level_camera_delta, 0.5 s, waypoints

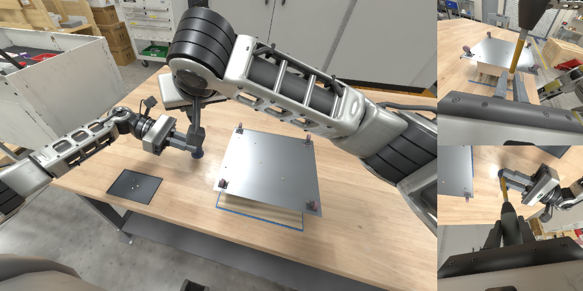R -58 220 340, -19 73 65, -96 0 -28, 34. L -69 355 344, 94 25 -22, -23 0 -97, 13. Base. Head 16 46. Camera 508, 0 72 70, 100 0 0

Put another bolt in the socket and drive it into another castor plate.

R507486500500500500466 L486499503500499501499 B500500500 E501500
